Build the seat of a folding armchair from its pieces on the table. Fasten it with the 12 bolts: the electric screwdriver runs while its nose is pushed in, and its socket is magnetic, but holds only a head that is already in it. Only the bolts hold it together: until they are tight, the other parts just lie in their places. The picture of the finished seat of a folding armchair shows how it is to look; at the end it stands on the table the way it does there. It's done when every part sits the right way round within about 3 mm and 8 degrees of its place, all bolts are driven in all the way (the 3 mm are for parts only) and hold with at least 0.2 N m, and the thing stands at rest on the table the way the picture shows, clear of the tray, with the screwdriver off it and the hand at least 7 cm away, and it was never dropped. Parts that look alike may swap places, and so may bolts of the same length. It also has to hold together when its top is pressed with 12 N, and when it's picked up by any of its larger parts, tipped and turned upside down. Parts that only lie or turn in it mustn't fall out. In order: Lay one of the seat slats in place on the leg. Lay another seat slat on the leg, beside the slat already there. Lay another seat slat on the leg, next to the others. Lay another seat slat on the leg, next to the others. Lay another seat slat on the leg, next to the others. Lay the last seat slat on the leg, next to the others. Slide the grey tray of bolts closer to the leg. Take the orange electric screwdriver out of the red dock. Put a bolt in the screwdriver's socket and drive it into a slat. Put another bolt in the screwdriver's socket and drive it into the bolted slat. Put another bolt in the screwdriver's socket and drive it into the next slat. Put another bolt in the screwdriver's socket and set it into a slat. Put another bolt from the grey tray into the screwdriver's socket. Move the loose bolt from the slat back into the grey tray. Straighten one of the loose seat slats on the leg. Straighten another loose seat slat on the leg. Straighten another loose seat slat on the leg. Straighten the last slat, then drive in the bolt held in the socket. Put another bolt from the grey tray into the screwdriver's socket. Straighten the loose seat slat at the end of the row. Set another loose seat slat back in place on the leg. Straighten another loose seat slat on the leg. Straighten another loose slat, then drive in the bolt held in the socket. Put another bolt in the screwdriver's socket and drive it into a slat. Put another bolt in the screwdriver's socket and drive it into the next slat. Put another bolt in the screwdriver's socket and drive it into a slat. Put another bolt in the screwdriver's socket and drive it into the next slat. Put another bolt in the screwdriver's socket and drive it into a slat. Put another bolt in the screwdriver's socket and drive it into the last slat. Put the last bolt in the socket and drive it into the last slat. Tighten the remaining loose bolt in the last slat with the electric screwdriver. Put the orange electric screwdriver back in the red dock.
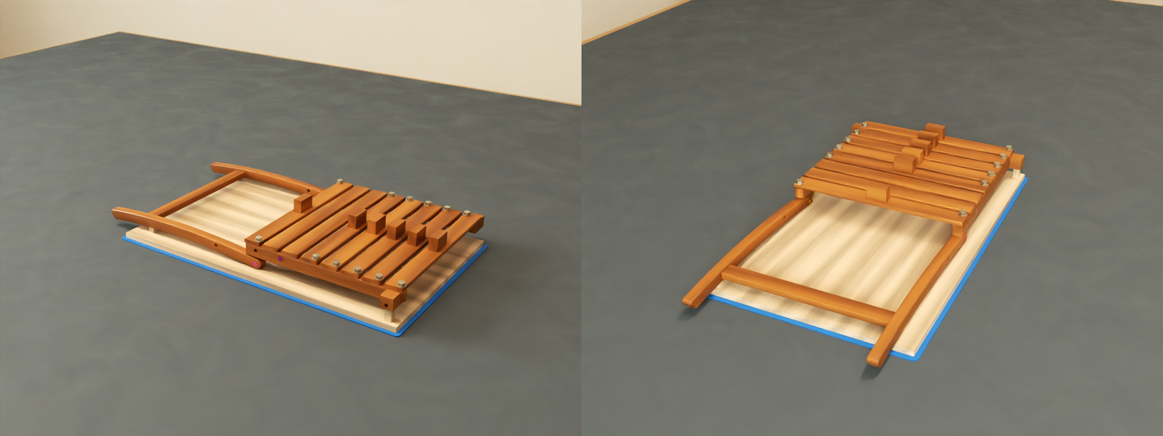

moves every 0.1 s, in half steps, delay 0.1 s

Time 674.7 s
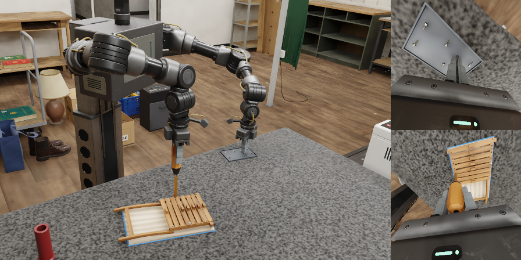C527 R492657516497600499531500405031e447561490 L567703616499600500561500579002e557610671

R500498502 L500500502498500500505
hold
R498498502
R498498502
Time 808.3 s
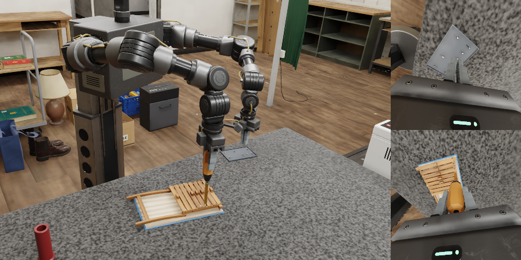C527 R519656506497600498536499407031e464562503 L566691613500600500582500443005e560596668

R502500498 L507510495500428500500
R502500500 L507510495500428500500
R502500502 L507512495500428500500e497516494
R500502504 L507512495500426500500
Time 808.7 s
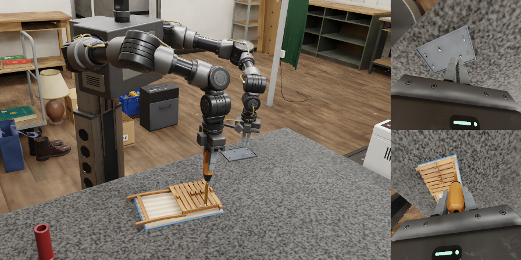C527 R519656506497600498535499406031e464562503 L568693612500600500600500490005e560600667

L507512495500428500500
L509512491500436500500
R498502500 L513512487500452500500
L518516484500470500500
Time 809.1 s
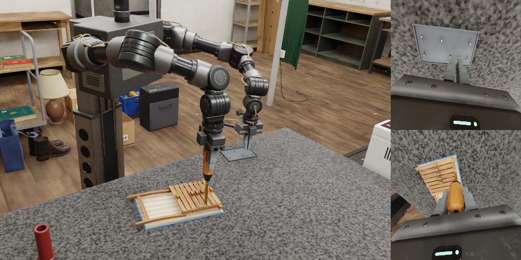C527 R519656507497600498536499407031e464562503 L569696611500600500594500534005e558604665

R500498496 L520516480
L514512483
R502494500 L507506493
hold
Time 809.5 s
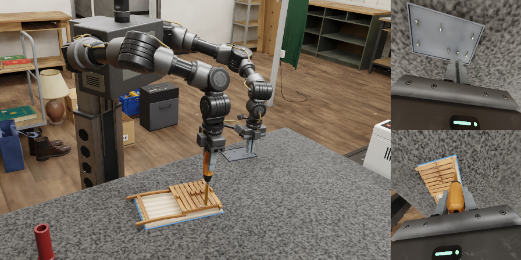C527 R519656506497600498535499406031e464562503 L573698607500600500592500539005e557606661

R500496502
hold
L500500500500498500500
hold
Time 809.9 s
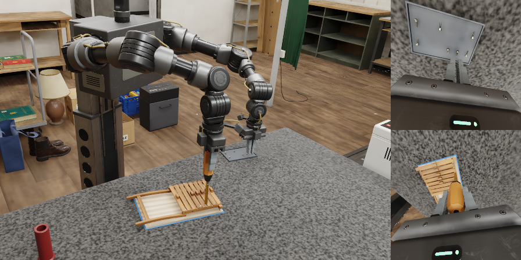C527 R519656506497600498535499407031e464562503 L573698608500600500592500539005e557606661

hold
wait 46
L498502504
R498500502 L497510508
L497518510
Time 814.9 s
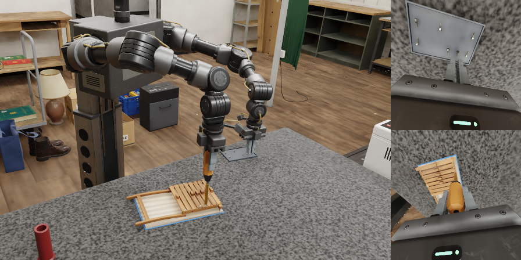C527 R519656506497600498535499407031e464562503 L572699608500600500592500540005e557607661

R500500502 L497520508
L498518504
R500498500 L498516502
L498512502
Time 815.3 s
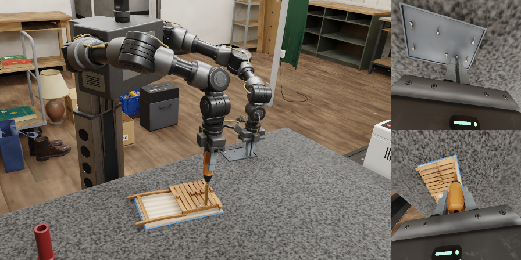C527 R519657507497600498535499407031e464563503 L572703609499600500592500540005e557609662

hold
hold
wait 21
R500500500 L500502500
L500502498
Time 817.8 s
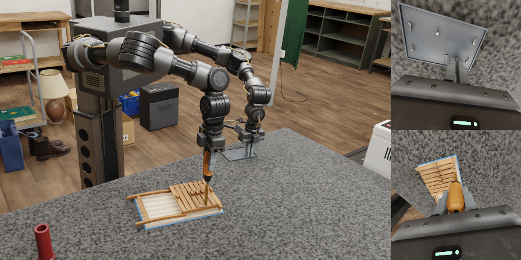C527 R519657506497600498535499407031e464563503 L572703609500600500592500540005e557609662

R500502498
hold
hold
R502500502
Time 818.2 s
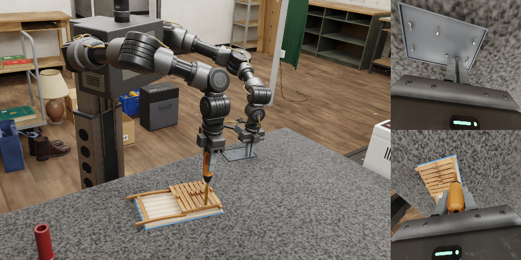C527 R519657506497600498535499407031e464563503 L572703609500600500592500540005e557609661

hold
R502498504
R498500502
R496500500
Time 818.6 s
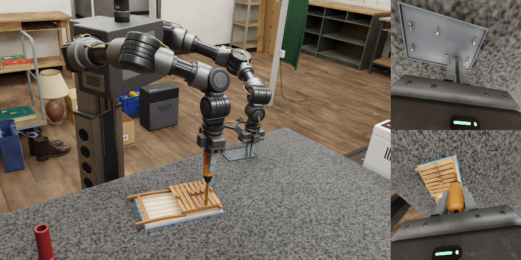C527 R519657507497600498535499407031e465563503 L572703609500600500592500540005e557609661

hold
hold
R502500498
R504500498
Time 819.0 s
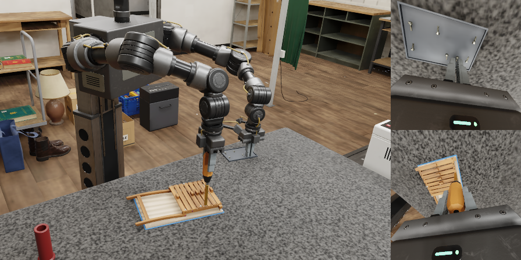C527 R519657507498600498536499407031e464563502 L572703609500600500592500540005e557609661

R504498500
R502498502
R500498502
R498498502
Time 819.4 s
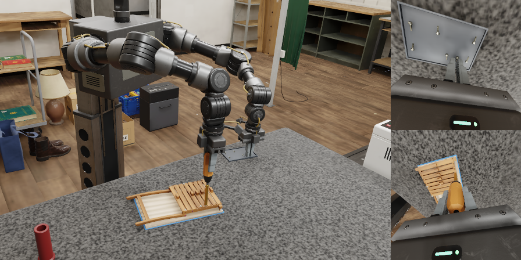C527 R519657507497600498535499406031e465563503 L572703609500600500592500540005e557609661

R498500500
R498500498
hold
R500502498
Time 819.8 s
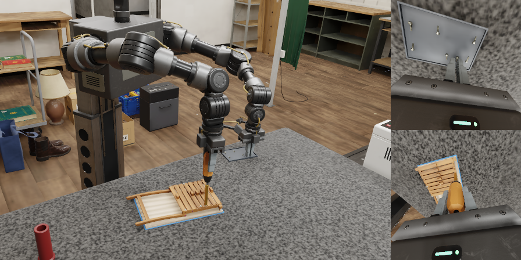C527 R519657507498600498535499407031e464563502 L572703609500600500592500540005e557609661

hold
hold
R500502500
hold
hold
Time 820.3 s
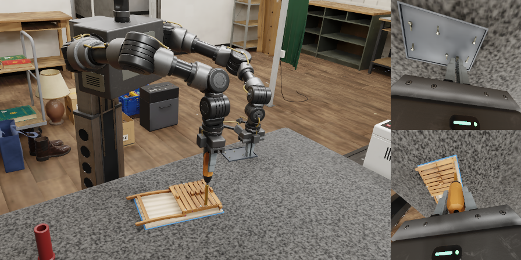C527 R519657507497600498535499407031e464563503 L572703609500600500592500540006e557609661

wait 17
L500502500500500500497
R500508500
R500512500
L500502500500500500505
